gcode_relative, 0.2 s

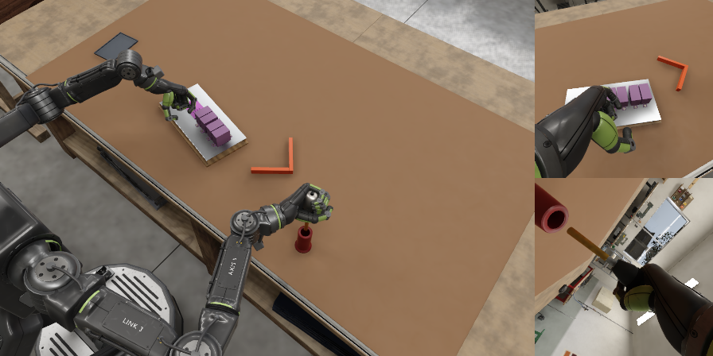R 560 -539 995, 44 -89 -3, 89 45 -6, 0, tips 35 63 103, 20 36 70, 5 35 70, -9 31 64, -22 31 60. L 590 31 886, -25 -48 -84, -96 6 25, 24, tips 17 -20 107, 16 -74 107, 7 -44 74, -10 -40 66, -21 -39 60. Base. Camera 98 -714 1863, 42 35 -84, 64 -77 0

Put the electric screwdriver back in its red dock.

T1 G91 G1 X0.3 Y0.5 Z-5.5
T2 G91 G1 X0.0 Y0.0 Z0.0 A0.0 B0.0 C0.0 S24.8
